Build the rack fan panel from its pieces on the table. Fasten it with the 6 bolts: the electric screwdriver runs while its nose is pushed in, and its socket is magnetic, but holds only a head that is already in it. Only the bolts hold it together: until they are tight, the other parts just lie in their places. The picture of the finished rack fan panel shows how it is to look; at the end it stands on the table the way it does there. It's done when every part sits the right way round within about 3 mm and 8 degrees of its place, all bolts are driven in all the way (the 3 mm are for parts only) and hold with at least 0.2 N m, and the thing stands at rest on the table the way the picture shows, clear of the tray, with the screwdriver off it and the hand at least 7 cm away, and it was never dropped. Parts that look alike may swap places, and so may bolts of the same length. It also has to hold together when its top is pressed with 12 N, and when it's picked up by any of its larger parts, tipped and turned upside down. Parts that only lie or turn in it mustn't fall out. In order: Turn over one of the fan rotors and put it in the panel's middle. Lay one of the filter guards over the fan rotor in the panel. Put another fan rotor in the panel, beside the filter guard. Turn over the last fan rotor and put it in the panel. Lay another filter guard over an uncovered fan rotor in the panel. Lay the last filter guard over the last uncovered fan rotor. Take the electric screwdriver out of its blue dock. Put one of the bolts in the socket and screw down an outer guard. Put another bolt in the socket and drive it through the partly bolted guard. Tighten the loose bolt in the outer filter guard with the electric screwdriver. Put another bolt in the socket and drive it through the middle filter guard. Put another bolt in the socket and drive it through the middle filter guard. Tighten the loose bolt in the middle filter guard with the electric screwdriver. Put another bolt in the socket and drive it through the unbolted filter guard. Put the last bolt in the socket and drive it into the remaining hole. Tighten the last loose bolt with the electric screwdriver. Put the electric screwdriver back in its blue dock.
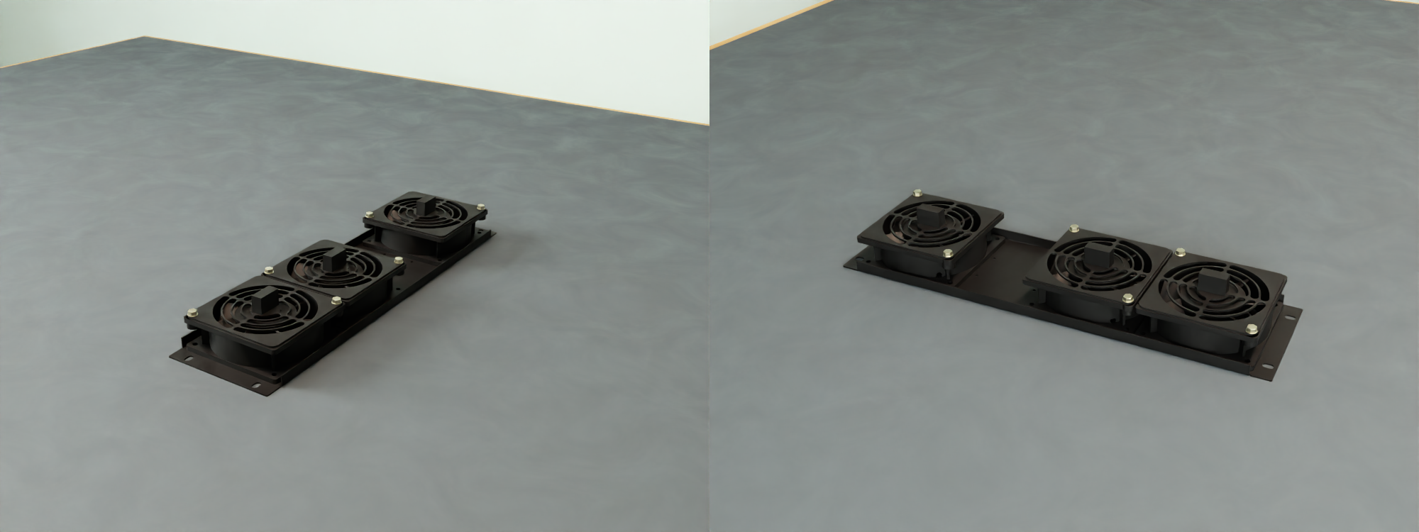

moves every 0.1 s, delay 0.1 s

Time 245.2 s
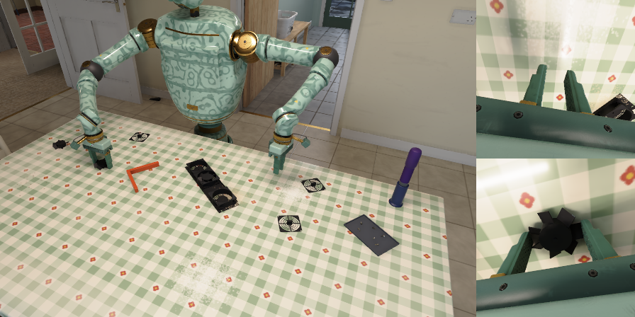C535 R360701521499600500409499541069e344625588 L547686493498600495461495408026e583593546

L541501498503472499500
L540501498502472499500
L539502498502473500500
L537502499502474500500
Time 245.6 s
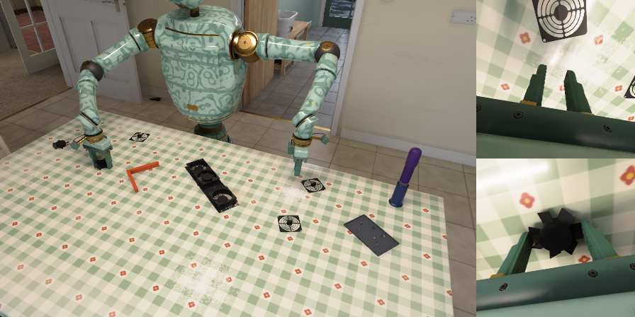C535 R360701521499600500409499541069e344625588 L564687492499600499502499400026e584590548

L532508499501478499500
L524517499501484499500
L514521499501490499500
L506519500
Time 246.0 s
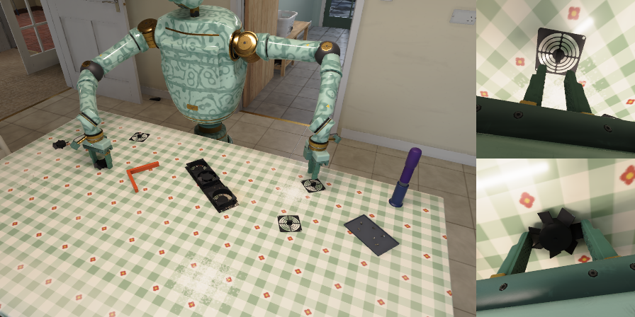C535 R360701521499600500409499541069e344625588 L574692492500600501527501404026e583593547

L501512500
L500504500499500500500
L500500501
hold
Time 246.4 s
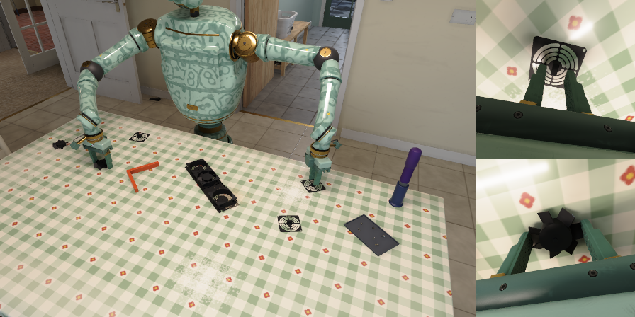C535 R360701521499600500409499541069e344625588 L575696492501600500529500404026e583595546

hold
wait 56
L500500500
L500504500
L501509501
